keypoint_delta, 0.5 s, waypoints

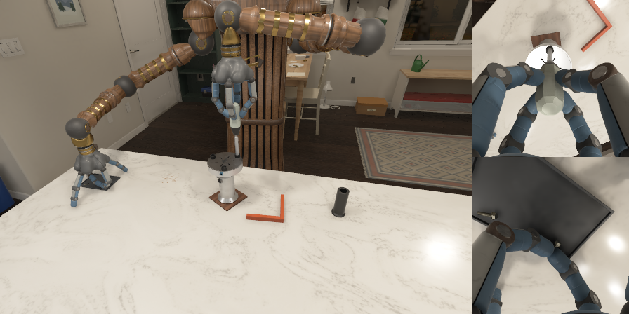R -620 667 864, 0 100 0, 89 0 -45, 0, tips 0 -8 162, 132 0 168, 0 8 162, -131 0 168. L -18 320 794, 1 100 -2, 98 -2 -19, 27, tips 0 22 178, 24 0 177, -1 -24 178, -23 0 177. Base. Camera 1434, -2 53 85, 100 5 0

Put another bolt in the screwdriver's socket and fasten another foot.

R500498499t500501499i499500500m500498498r500500500 L501500500485500503515499497t500477487i470500481m501532480r531500480 B500500500
